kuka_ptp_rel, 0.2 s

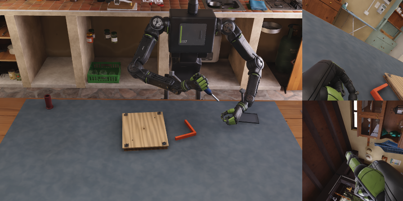R joints 46 27 -71 93 62 38 94, 497 49 388, -10 79 60, 99 3 14, 0, tips 65 95 80, 22 40 64, 5 41 70, -11 39 71, -29 44 70. L joints 12 43 -38 82 142 -25 -28, 478 160 72, 6 -94 -33, -100 -6 0, 0, tips 18 -39 106, 19 -52 108, 7 -43 70, -10 -41 62, -21 -39 57. Torso joints 473. Base. Camera 1916 -252 1201, -82 0 -57, 0 100 1

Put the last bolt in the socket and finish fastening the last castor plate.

L: PTP_REL {A1 0.12, A2 0.35, A3 -0.27, A4 0.68, A5 -0.11, A6 0.50, A7 0.51}
L: SET_ring({ring_x 0.1, ring_y 0.1, ring_z 1.2})
